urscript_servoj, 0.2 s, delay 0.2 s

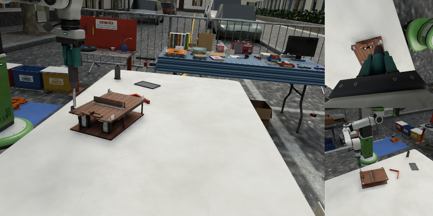R joints 104 79 -92 94 -101 88 98, 608 -389 1037, 0 0 -100, -95 30 0, 32. Torso joints 546. Base. Camera 1051 -1332 1266, -9 93 -36, 99 13 7
servoj([1.8117, 1.3871, -1.6118, 1.6429, -1.7590, 1.5444, 1.7181])
rq_move(167)
set_torso([0.546])
set_base([0.000, 0.000, 0.0000])

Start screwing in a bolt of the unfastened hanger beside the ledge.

servoj([1.8207, 1.3660, -1.6298, 1.6386, -1.7773, 1.5218, 1.7098])
rq_move(255)
